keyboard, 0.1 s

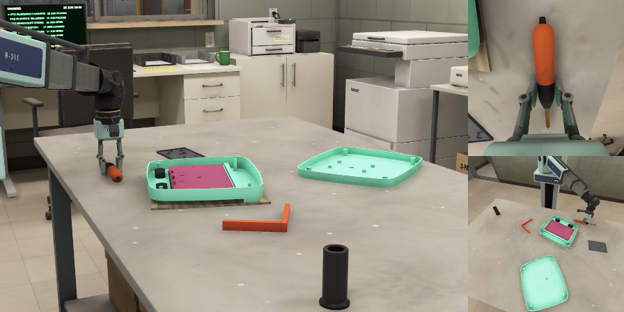R -335 453 1766, 0 100 0, -93 0 -36, 30. Base. Camera 473, 0 23 97, 100 1 0

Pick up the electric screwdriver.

> x28
